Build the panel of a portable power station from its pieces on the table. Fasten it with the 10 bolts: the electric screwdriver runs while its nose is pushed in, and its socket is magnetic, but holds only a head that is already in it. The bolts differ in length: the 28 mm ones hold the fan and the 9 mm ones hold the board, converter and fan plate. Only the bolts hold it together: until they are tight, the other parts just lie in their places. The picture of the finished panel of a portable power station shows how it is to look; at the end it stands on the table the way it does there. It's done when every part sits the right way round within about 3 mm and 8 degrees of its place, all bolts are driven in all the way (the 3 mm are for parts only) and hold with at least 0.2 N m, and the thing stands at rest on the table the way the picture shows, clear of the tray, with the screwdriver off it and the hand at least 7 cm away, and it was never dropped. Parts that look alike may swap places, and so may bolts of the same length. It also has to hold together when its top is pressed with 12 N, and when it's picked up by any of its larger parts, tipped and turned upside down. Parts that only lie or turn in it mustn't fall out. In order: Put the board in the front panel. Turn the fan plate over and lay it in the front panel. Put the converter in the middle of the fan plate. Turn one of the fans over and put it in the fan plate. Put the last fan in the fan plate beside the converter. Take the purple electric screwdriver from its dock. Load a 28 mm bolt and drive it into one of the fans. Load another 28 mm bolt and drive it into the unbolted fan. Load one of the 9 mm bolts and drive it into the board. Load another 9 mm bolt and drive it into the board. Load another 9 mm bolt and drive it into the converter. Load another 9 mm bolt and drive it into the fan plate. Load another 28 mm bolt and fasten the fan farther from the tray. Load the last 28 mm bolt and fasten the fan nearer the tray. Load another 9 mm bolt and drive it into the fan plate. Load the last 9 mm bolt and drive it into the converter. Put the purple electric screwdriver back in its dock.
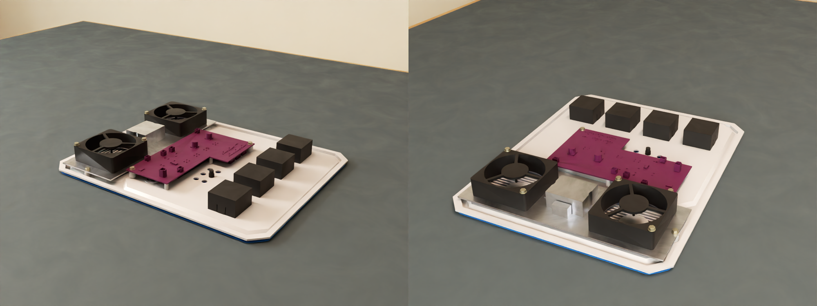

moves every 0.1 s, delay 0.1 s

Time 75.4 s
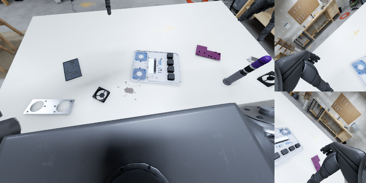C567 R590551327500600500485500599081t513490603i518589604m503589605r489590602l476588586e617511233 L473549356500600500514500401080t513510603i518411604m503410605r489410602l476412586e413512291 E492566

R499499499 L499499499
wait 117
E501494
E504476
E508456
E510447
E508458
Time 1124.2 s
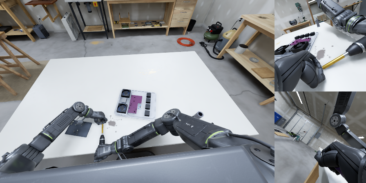C554 R448674251439575474424436491000t530555586i517532557m505530559r493524557l482523557e549614284 L445677301514592463406501465000t515466588i516454590m506463555r491465549l482465544e404609245 E494554

R502495494 L501500499t500502501
R503494493 L501499499t500502501i499498501e495494504
Rt499502499i500506488m500508484 Lt500502501
R502496497l500512481
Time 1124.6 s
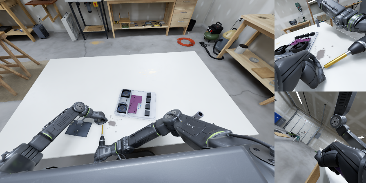C554 R448672249439575474424436492000t530555585i517532557m505530559r493524557l482523557e551615283 L445677301514592463406501465000t515467588i516454590m506463555r491465549l482465544e403608245 E494554

Lt499502501i499498501
hold
R501499499 Li499499501
hold
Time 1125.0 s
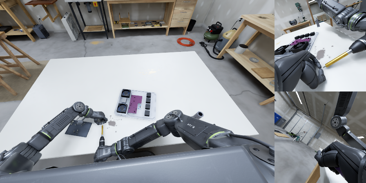C554 R448672249439575473424435492000t530555585i517532557m505530559r493524557l483523557e552615283 L445677301514592463406501465000t515469589i515452590m506463555r491465549l482465544e403607246 E494554

Lt500501501
Rl498511481
hold
hold
hold
Rr498511487
Lt500500501i500500501
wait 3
Lt499500500
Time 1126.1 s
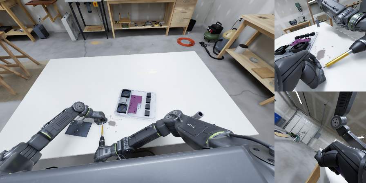C554 R448672249439575473424435492000t530555585i517532557m505530559r493524558l482523557e551615283 L445677301514592463406501465000t515469590i516452591m506463555r491465549l482465544e403607246 E494554

hold
Li499500500
Lt500500499
Rr499511486 Li500500499
Rm499508484
Lt500499500
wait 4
Rr498511486
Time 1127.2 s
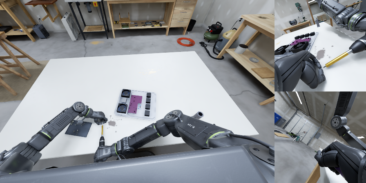C554 R448672249439575473424435492000t530555585i517532557m504530559r492524558l482523557e552615283 L445677301514592463406501465000t515467589i516453591m506463555r491465549l482465544e403607246 E494554

hold
Li500500501
hold
hold
hold
Rt499503499
hold
hold
Li499500500
Rm500508483
Lt500501500
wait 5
Rt498502498
Rr499511485
Lt500500501
Li499499501
hold
hold
hold
Rt499502499l499511481
Rr499511486
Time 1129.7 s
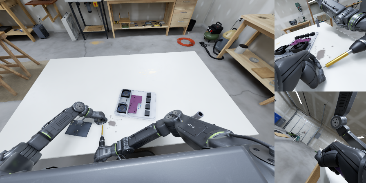C554 R448672249439575473424435492000t530555585i517532557m505530559r493524557l482523557e551615283 L445677301514592463406501465000t515468589i516453591m506463555r491465549l482465544e403607246 E494554

Li499499500
hold
Lt500500499
hold
Rr498511486 L501500499
Rm500508484
Li499500500
Rt499502500 Lt500500501
hold
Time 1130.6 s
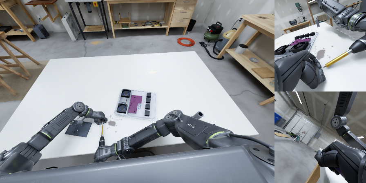C554 R448672249439575473424435492000t530554586i517532557m505530559r493524557l482523557e551615283 L445677301514592463406501465000t515468589i516452590m506463555r491465549l482465544e403607246 E494554

hold
Ri499506489
Li499500501
Rt499502498
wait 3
Rt499502499
hold
Rm499508484
hold
Lt500501500
hold
hold
R501498499r499511486
R503495493 L501497499
R505489486500501501500 L501494499i499499500
R508479483498504503500 L501490500
R511468484495507505500 L501486502t500502501i500498500m500501503r500500502l500500501
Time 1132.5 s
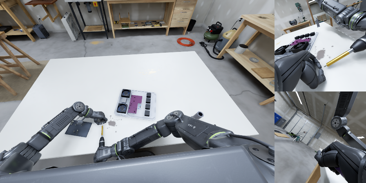C554 R449671247439575473424435492000t530555585i517532557m504530559r493524557l482523557e553616282 L445676301514592463406501465000t515468589i515452591m506463555r491465549l482465544e402607245 E494554

R512459492492512507500 L500484505t500503501m500500505r500501504l500500502
R512456501490515509500 L500483509i500498500m499501506r500500503l500502504e495492508
R507458510488517511500t499503498 L499483512r500500503e494489512
R502463516488518512500m500508483 L499482515i500499501m500500503r500500502l500501502
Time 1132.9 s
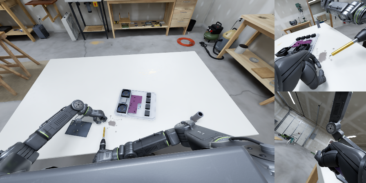C554 R452660244432569474428431504000t530555586i517532557m504530559r493524557l482523557e565622272 L445672302514592463406501465001t515471590i515450591m506463559r492465552l482466546e401605246 E494554

R497467520488518512500 L499482518501499500500l500500501
R494471523488518512500 L499481520502497501500r500500501l500500501
R494473525487519511500 L499482521504495501500m500500501r500500501
R495474527487519511500 L500484520506494501500l501500501
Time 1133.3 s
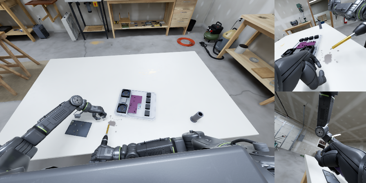C554 R451649250421557479439425527000t530555585i517532557m505530559r493524557l482523557e571625263 L444667308514592464407501464002t515471590i515449592m506463562r492465554l482467549e400602250 E494554

R497474528487519511500i500506488 L500487519507493501500
R498473530488519512500t498502499e496505480 L500490517507492501500r500501501
R499474532488519512500 L502492515507492501500
R501474534487519511500 L504493514507492501500
